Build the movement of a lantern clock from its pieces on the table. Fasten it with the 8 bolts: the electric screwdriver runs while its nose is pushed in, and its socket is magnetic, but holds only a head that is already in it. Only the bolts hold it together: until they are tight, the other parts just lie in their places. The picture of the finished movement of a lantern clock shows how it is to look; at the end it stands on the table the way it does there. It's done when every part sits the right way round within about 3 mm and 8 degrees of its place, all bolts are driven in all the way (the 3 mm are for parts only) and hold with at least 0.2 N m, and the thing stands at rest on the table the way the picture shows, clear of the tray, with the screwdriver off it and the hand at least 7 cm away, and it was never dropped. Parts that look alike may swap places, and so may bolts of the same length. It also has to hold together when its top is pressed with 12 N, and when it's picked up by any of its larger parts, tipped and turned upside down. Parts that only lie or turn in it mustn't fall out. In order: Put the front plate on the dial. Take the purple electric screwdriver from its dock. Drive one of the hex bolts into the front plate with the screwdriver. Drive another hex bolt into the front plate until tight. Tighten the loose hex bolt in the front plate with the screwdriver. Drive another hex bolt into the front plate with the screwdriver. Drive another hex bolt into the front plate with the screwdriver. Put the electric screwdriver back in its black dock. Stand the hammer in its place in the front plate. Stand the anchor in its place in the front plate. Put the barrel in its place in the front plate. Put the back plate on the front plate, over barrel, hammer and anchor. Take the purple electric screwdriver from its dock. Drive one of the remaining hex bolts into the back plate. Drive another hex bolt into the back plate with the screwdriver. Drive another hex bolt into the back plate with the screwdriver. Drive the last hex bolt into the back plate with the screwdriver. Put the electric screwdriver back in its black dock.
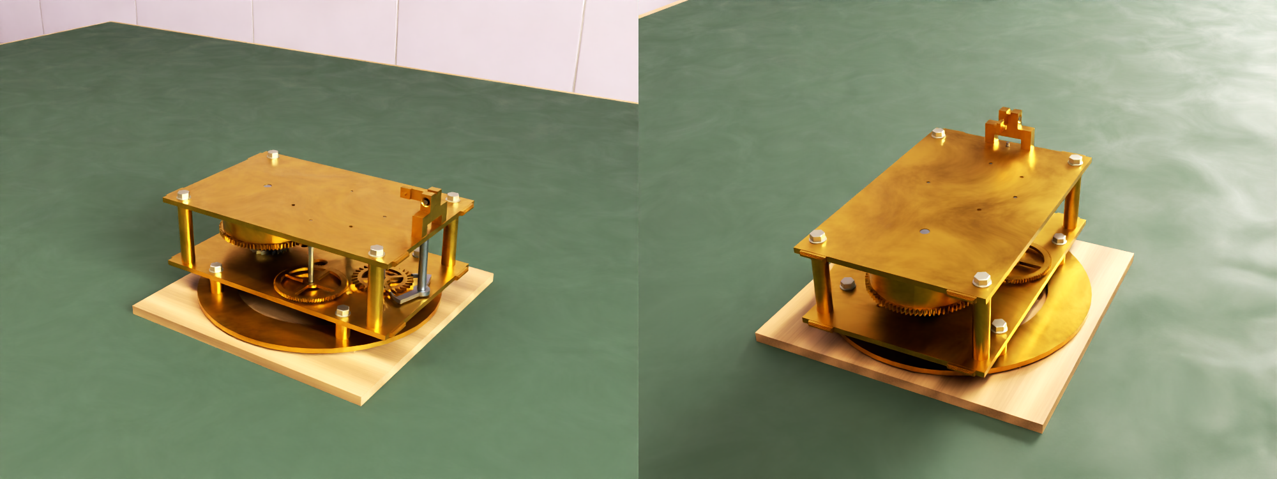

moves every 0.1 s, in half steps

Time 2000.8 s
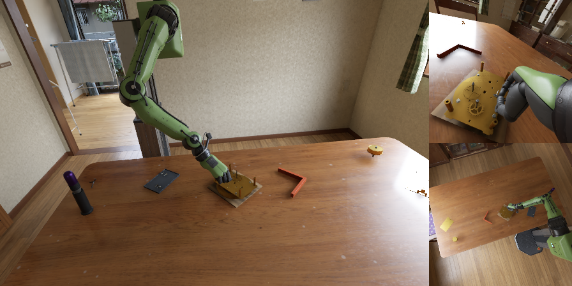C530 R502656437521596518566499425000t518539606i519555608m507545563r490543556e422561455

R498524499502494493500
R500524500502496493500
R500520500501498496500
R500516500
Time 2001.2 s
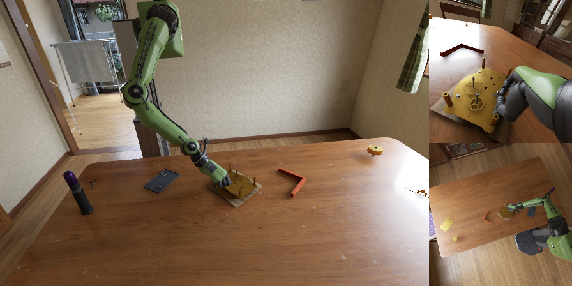C530 R502661437525595520569497427000t518539606i519555608m507545563r490543556e423565458

R500512500
R500508500
R502504500
hold
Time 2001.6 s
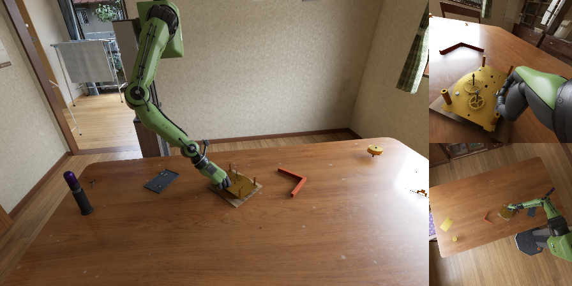C530 R502663437525595520569497427000t518539606i519555608m507545563r490543556e424567460

hold
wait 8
R500502500
R500504500
R500506500
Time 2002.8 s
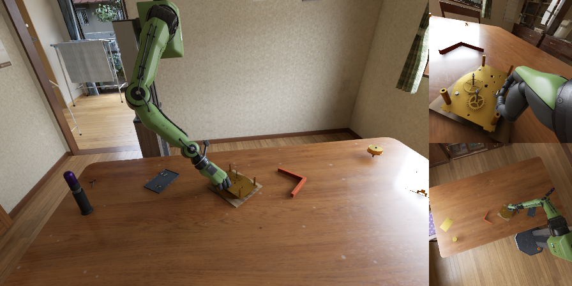C530 R502663437525595519569497427000t518539606i519555608m507545563r490543556e424567460

hold
R500504502
R500502502500500500500
hold
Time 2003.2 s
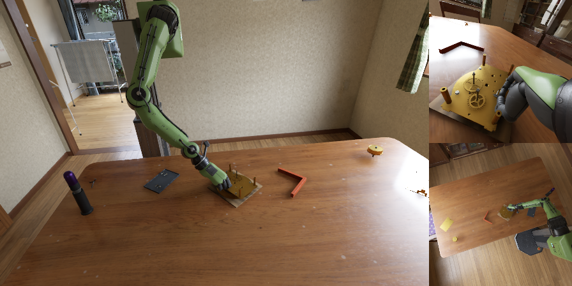C530 R502664437525595519569497427000t518539606i519555608m507545563r490543556e424568461

R500500500
hold
hold
hold
Rt499504498
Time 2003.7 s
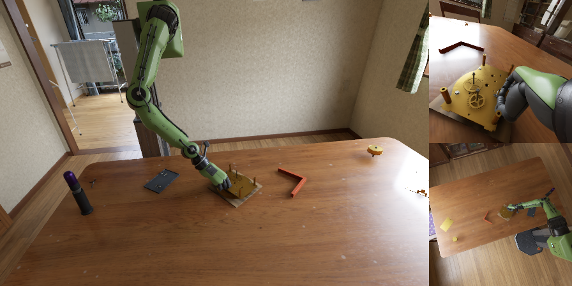C530 R502664437525595519569497427000t518539606i519555608m507545563r490543556e424568461

hold
Rt500503499i501496497
Rt500501499i500499499
Rt500499500i500501500
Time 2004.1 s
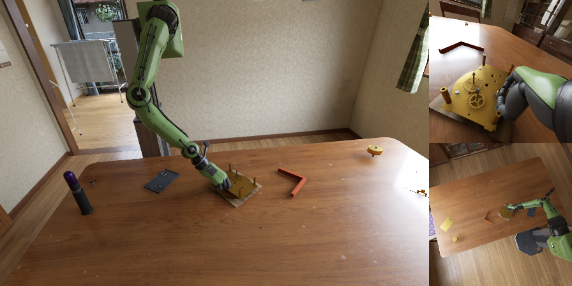C530 R502664437525595519569497427000t518539606i519555608m507545563r490543556e424568461

Rt500497500i500502500
Rt500496500i499504500
Rt500496500i499504500
Rt500497500m500499502r500499501
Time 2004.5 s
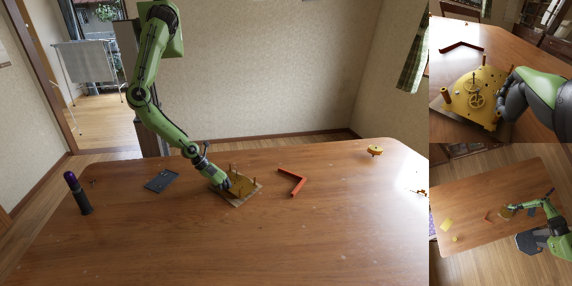C530 R502664437525595519569497427001t518536606i518559608m507545563r490543556e424568461

Rt500497501
Ri500501500
Rr500500501
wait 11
Rt499499501
R502500500
R502496500
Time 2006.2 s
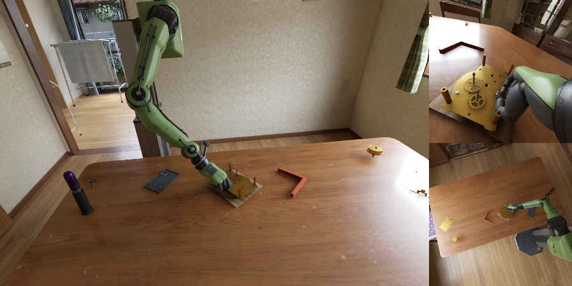C530 R502664437525595519569497427003t518534607i518560608m507544565r490542558e424568461

R502492500
R500488500m500500501r500500501
R500484502502498500500t500500499m500499505r500499504
R502480501m500500506r500499505
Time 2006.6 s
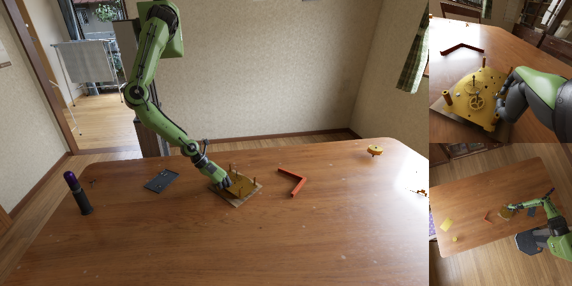C530 R502661438525595520569497428003t517533607i518560608m507544568r490542560e423566459

R502470500m499500506r500499505
R500464498500500502500m499500504r500499504
R500468500500500502500r500499503
R500478502m500500502
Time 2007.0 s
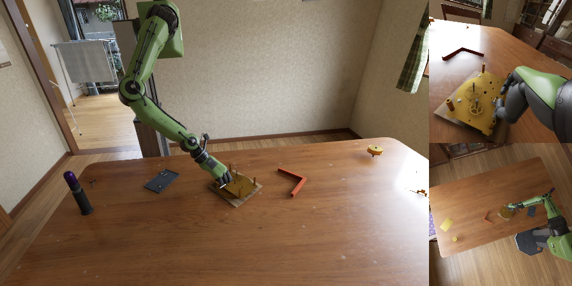C530 R502655437524595521569499428003t517533606i518561608m506543572r490540565e422560454

Rm500500502r500500501
R500496500500500500500
hold
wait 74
R500496502
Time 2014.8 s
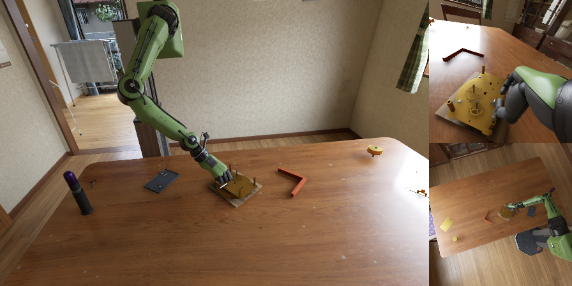C530 R502654437524595521569499428003t517533606i518561608m506543574r490540566e421559453

R500484502e500484498
R498468500e500468498
R498462500e500460500
R499468502
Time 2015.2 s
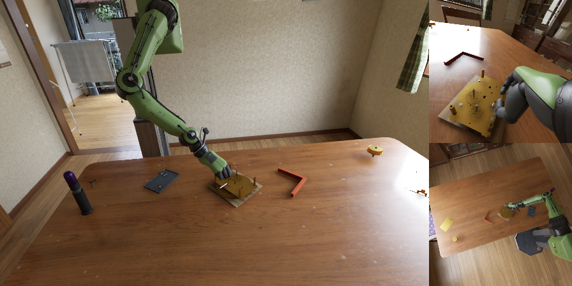C530 R502648437523595521569499428003t517533606i518561608m506543574r490540566e421553453

R500484502e500484500
hold
hold
hold
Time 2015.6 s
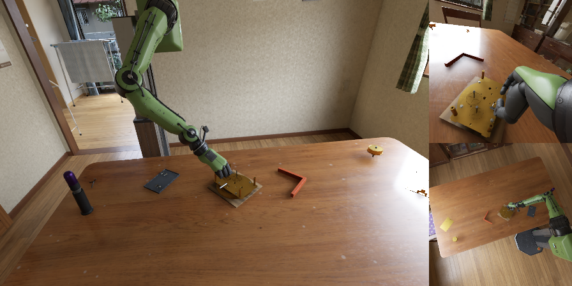C530 R502647437524595521569499428003t517533606i518561608m506543574r490540566e421551453

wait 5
Rt500500501i500501501
Rt500495506i498506508
Rt500482516i496521517
Rt501466517i497536515
Rt498462511i498533508
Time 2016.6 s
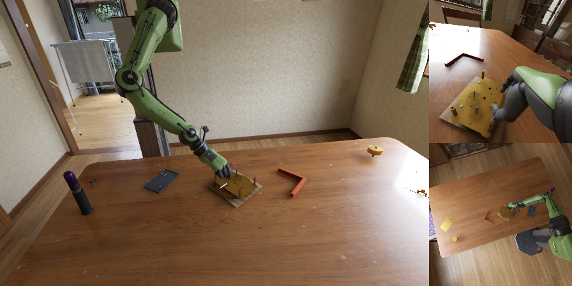C530 R502647437523595521569499428031t518517621i514582624m506543574r490540566e421551453

Rt499473503i501524500
Rt498486499
Rt499495499
hold
hold
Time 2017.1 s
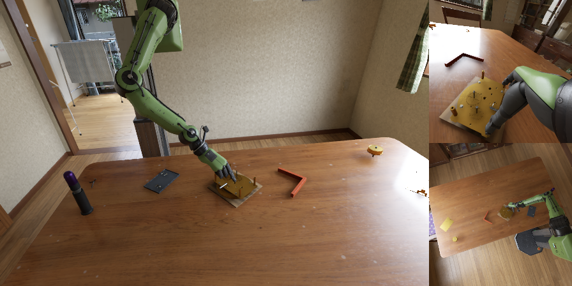C530 R502647437523595521569499428070t515488623i515604624m506543574r490540566e421551453

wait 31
Rt500503501i500498500
R498498500502500500500t500512501i500490501
R498498499503500497500t500513501i500488501
R497496497505498495500t500512500i500491500
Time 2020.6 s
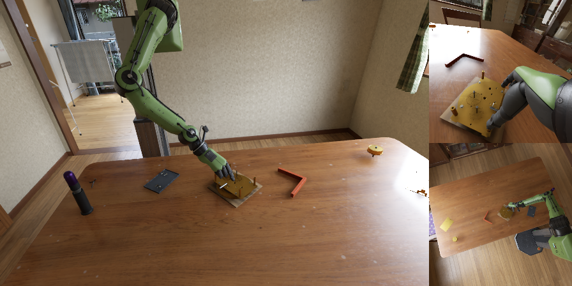C530 R502646437524594522569499428055t516498625i515594626m506543574r490540566e421551453

R497494495508496492500t500510499i500491499
R494490491512496489500t499513500i499490500
R493488487517496485500t499514500i499489500
R490490484521496484500t500513500i500488500
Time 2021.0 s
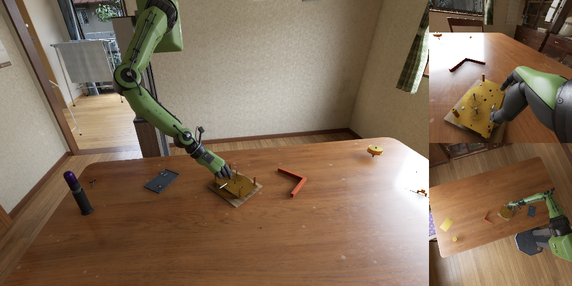C530 R501644436530590531571500430036t515512624i515582626m506543574r490540566e421549451

R486492485520498482500t500510500i500489500
R486496487522500482500t500509500i500488500
R484496487522502482500t500508500i500487500
R484496487522504482500t500509500i500494500
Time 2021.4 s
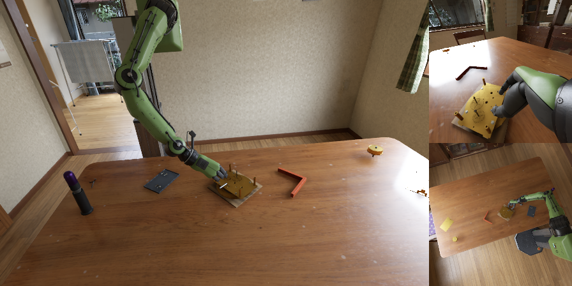C530 R498643433541579545572502430017t515524624i515568626m506543574r490540566e422550452

R484496486522504482500t500505500i500493500
R484496487520504482500t500503500
R485496491516504483500t500500499
R488496493513504486500t500506499i501493498m500500499r500500499
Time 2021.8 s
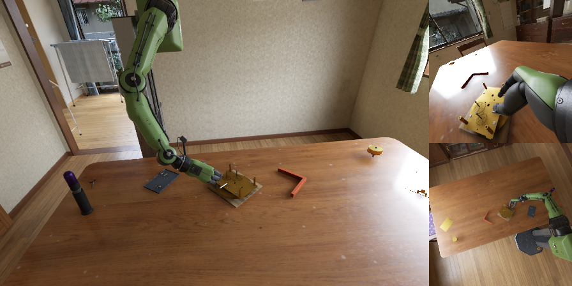C530 R496641431552566554570503429008t515529624i515562626m506543574r490540566e424554454

R490496494512504489500t500503500i500500499m500501500r500500501
R493498496508504492500i500501500
R495498497505502495500m500500501
hold
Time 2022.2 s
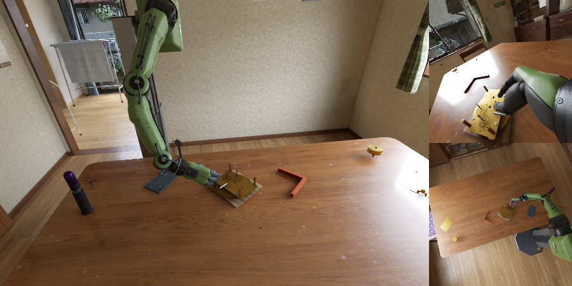C530 R494640430557559557569503427005t515532624i516561625m506544574r490540566e426557456

hold
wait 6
R498500500
R498508500
R500524502e500524500
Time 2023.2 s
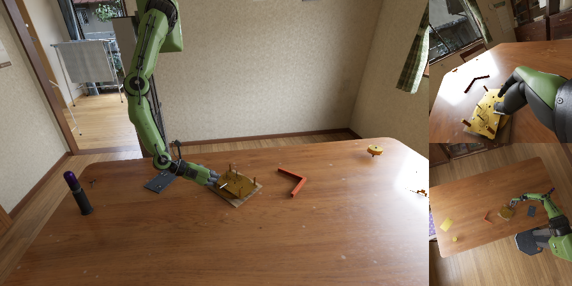C530 R494641430557559557569503427005t515532624i516561626m506544575r490540566e426557456

R500542502e500542500
R502552500e500554500
R501554498e500554498
R501546498e500548498
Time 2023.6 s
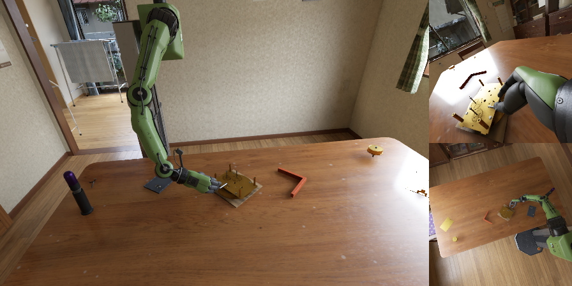C530 R494652430558559556568503427005t515532624i516561626m506544575r490540566e427567457

R500534500e499536496
hold
hold
hold
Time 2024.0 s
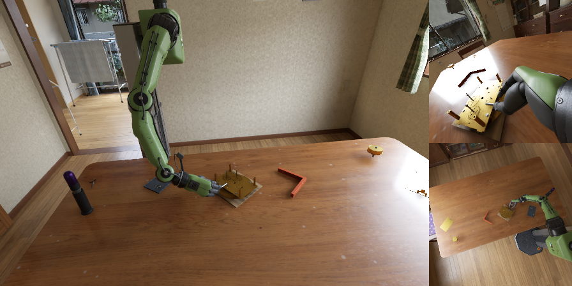C530 R494655430557559557569503427005t515532624i516561626m506544575r490540566e426572456

hold
hold
hold
hold
R500500500
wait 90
R500502502
R502506501498502500500
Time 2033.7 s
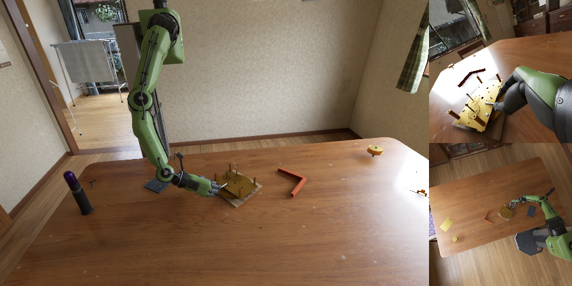C530 R494655430557559556569503427005t515532624i516561626m506544575r490540566e426572456

R503512503496502501500
R505514505494502501500
R508516506494502501500
R508516506494502501500
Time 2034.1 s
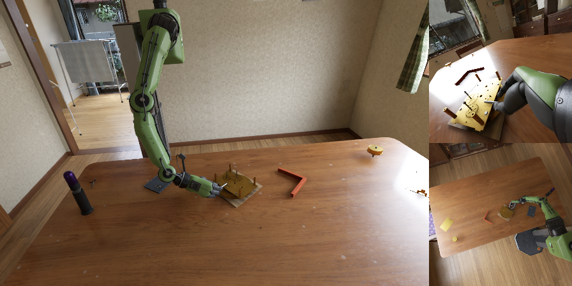C530 R495658431558562553567501426005t515532624i516561626m506544575r490540566e427573458

R506514509
R506510509498502500500
R508508506498502500500
R507508504
